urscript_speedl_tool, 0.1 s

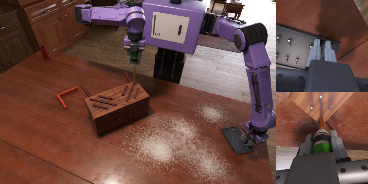R -4 482 730, 0 100 0, -99 0 12, 37. L 572 759 453, 18 98 6, 31 0 -95, 10. Base. Camera 785, 2 69 73, 100 -3 0

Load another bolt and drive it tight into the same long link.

speedl(in_tool([0.000, 0.000, 0.000, 0.00, 0.00, 0.00]), a=5) # right
rq_move(182) # right
speedl(in_tool([-0.001, -0.001, 0.011, 0.00, 0.00, 0.00]), a=5) # left
rq_move(227) # left
set_base([0.000, 0.000, 0.00])
